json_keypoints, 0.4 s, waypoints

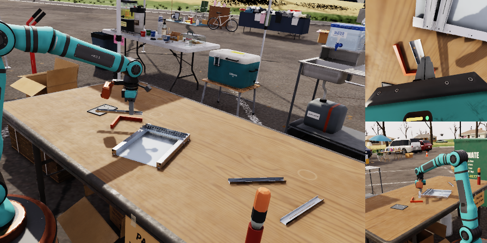R 699 -122 90, 2 0 -100, -74 -67 -1, 0. Base. Camera -195 -1197 659, 70 59 -40, 66 -74 8
{"arm": {"points": [697.0, -122.0, 209.6, 706.5, -115.0, 89.8, 691.6, -128.5, 89.5]}, "base": [0.0, 0.0, 0.000]}

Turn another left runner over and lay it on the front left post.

{"arm": {"points": [709.4, -297.5, 216.6, 721.4, -294.2, 96.8, 703.2, -302.8, 96.5]}}
